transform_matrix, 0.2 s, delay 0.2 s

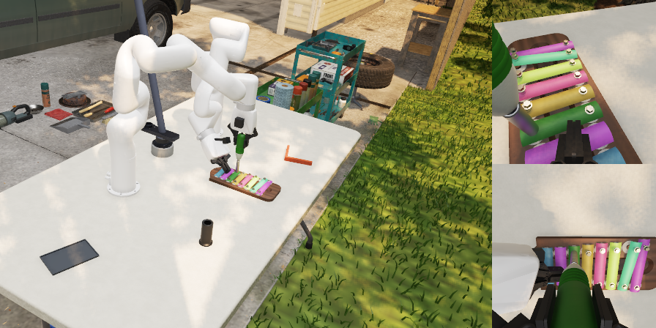R 369 35 175, 0 2 -100, 100 4 0, 36. L 331 -3 49, 78 -26 -56, -31 -95 1, 0. Camera 1058 -1475 1010, -35 80 -49, 88 46 12
right matrix: -0.039 0.999 -0.001 0.369 0.999 0.039 0.016 0.035 0.016 0.000 -1.000 0.175; gripper: 0.036
left matrix: 0.539 -0.308 0.784 0.331 -0.170 -0.951 -0.257 -0.003 0.825 0.006 -0.565 0.049; gripper: 0.000

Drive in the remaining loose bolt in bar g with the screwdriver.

right matrix: -0.037 0.999 -0.003 0.369 0.999 0.037 0.021 0.034 0.021 -0.002 -1.000 0.170; gripper: 0.026
left matrix: 0.546 -0.307 0.779 0.330 -0.176 -0.952 -0.251 0.000 0.819 0.000 -0.574 0.044; gripper: 0.001
